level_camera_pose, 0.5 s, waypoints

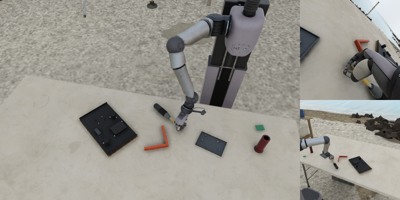R 167 1113 742, 12 99 -5, -76 6 -65, 0, tips 16 33 90, 16 45 91, 5 37 57, -8 34 51. Base. Camera 1125, -1 76 65, 100 1 0
R542778435512599495424506435000t500500500i500500500m500500500r500500500 B500500500

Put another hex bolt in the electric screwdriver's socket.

R542778436525597506426523437000t499501499i500498499
